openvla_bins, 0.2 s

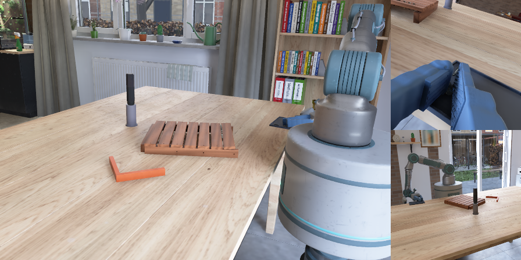R 374 -34 1351, -99 12 8, 5 -26 96, 6. Base. Camera 405, 3 -95 -32

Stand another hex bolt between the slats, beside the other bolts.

128 125 127 128 128 128 20 128 128 128
